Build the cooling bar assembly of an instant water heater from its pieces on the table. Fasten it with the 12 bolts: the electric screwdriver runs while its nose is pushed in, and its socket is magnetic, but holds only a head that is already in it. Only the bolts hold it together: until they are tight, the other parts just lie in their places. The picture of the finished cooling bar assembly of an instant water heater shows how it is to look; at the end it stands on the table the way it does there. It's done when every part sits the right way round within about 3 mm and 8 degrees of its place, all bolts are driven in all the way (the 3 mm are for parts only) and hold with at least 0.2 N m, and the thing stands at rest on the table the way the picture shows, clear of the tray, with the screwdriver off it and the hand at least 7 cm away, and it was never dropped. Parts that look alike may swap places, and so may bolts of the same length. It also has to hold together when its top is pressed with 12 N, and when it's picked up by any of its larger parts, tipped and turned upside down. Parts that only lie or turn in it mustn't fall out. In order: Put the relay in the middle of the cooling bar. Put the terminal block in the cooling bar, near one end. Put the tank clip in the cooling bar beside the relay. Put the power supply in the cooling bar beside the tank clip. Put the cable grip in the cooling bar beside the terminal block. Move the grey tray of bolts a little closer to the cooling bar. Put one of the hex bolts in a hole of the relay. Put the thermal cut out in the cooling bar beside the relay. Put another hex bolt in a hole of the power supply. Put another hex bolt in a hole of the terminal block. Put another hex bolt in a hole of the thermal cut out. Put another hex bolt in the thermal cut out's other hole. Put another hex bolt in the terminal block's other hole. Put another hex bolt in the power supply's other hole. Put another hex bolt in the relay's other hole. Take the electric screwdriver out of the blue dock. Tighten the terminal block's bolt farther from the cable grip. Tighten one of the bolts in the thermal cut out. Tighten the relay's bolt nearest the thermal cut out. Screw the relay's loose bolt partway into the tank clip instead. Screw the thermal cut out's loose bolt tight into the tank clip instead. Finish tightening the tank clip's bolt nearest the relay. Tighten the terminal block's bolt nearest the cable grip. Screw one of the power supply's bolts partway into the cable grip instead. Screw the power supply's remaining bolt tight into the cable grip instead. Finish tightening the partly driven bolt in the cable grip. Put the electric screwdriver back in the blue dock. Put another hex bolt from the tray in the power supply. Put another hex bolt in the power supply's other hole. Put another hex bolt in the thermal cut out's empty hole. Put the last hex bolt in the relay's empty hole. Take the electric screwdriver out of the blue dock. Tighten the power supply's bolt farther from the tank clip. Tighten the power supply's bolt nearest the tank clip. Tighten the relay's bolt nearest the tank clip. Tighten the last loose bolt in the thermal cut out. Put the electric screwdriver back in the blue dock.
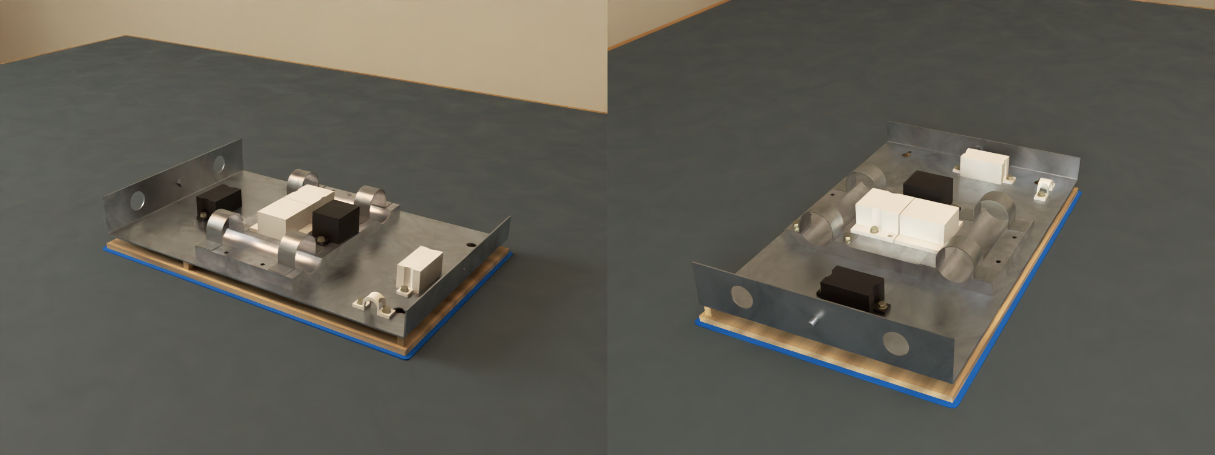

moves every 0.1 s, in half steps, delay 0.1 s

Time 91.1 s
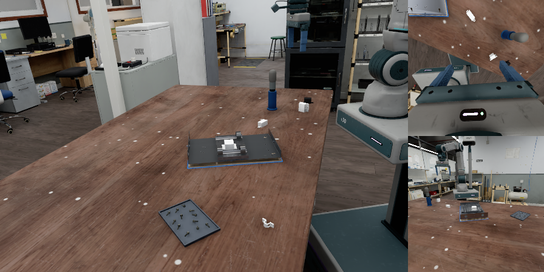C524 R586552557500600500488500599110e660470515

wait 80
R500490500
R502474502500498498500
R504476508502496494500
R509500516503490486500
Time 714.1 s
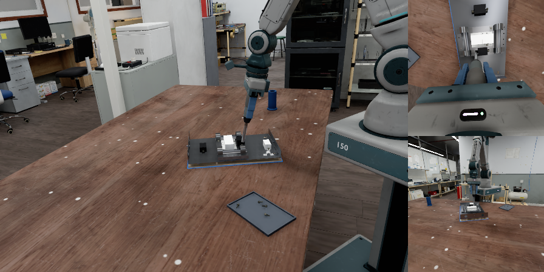C524 R528592488480598503499497600034e586462463

R498508502
R498508502
R498508502
R498508500
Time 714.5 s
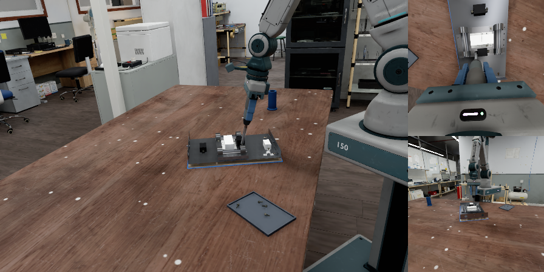C524 R528594488479598503499497600034e585463465

R498510500
hold
hold
hold
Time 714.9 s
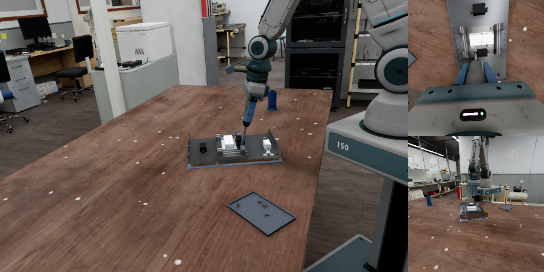C524 R528595488479598503499497600034e583464465

hold
R496504500498500496500
R492504500498500492500
R490502500500500492500
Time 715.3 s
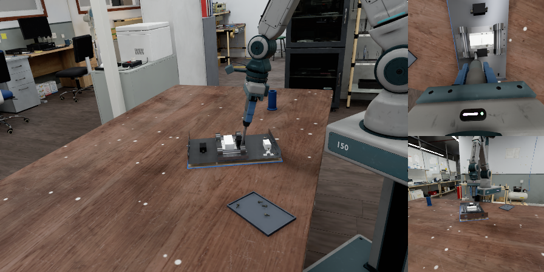C524 R528595488480598503499497600034e583464465

R492502500500500490500
R492502500498500490500
R490502500500500490500
R490500500500500492500
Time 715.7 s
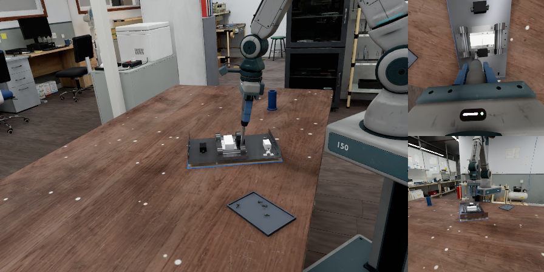C524 R526595488488599501499499600034e580465464

R490502502500500492500
R490502502500500492500
R490502502500500492500
R490500502500500492500
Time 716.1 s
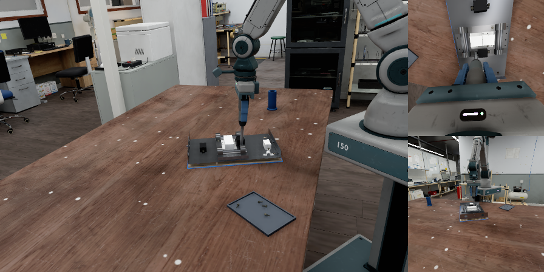C524 R524594488495600501499499600034e576467464

R490500502500496492500
R494502500500482496500
R498502500500470500500
R500502500500464502500
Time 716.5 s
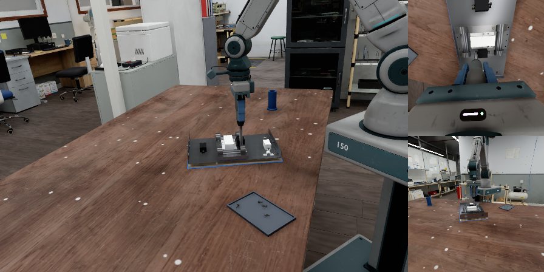C524 R522594489501600500493500600034e573468464

R498502500500462500500
R498502500500462500500
R500502500500462502500
R500500500500462502500
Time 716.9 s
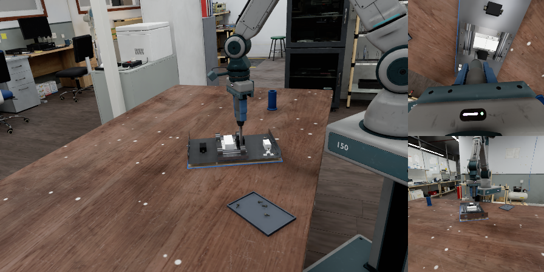C524 R522594489501600500467500594034e574469466

R500500498500462502500
R500500500500462500500
R500500500500462500500
R500500500500462500500
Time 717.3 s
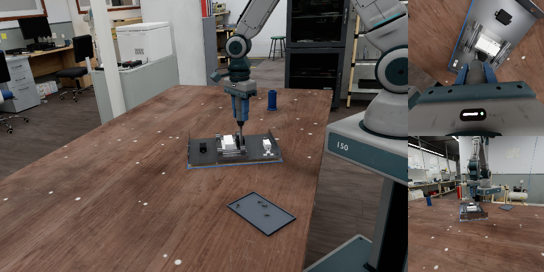C524 R522594489500600500442500581034e576469468

R500500500500466500500
R500500498500480500500
hold
hold
